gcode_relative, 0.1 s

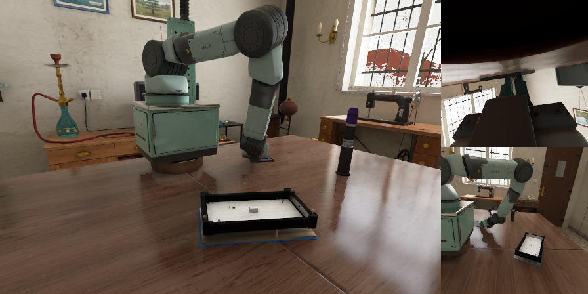R 112 302 21, -61 63 -48, -71 -70 -1, 12. Camera 793 -322 307, -81 53 -27, 54 84 2

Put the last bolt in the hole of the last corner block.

G91 G1 X0.0 Y0.0 Z0.0 A0.0 B0.0 C0.0 S9.1
